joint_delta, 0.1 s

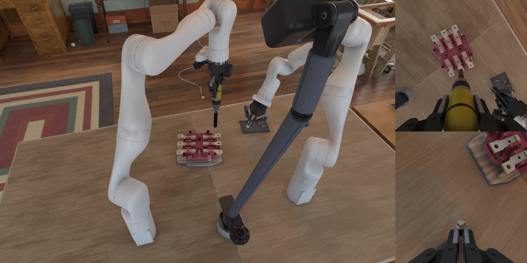R joints -34 42 -40 108 3 44 136, 444 -258 93, -12 40 -91, 68 70 22, 5. L joints 41 28 -15 59 7 93 -106, 390 -53 370, 0 -1 -100, 79 -62 0, 36. Camera -408 223 989, 68 -17 -71, -25 -97 -1

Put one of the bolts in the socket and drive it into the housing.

R421565444503392539511495 L509511469460517533623464
